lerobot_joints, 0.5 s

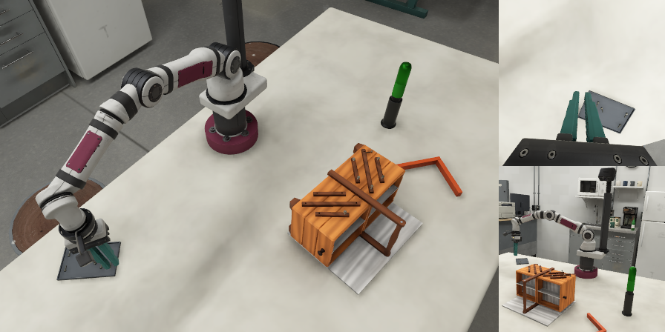R joints 81 62 48 -18 83 104, 105 -540 93, 9 2 -100, -51 -86 -7, 10. Camera 645 -603 921, -44 45 -78, 77 64 -6
{"j1.pos": 81.4, "j2.pos": 62.0, "j3.pos": 48.3, "j4.pos": -17.9, "j5.pos": 83.4, "j6.pos": 103.7, "grip.pos": 13}

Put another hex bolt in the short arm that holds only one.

{"j1.pos": 85.4, "j2.pos": 68.6, "j3.pos": 45.5, "j4.pos": -21.9, "j5.pos": 78.1, "j6.pos": 113.7, "grip.pos": 13}
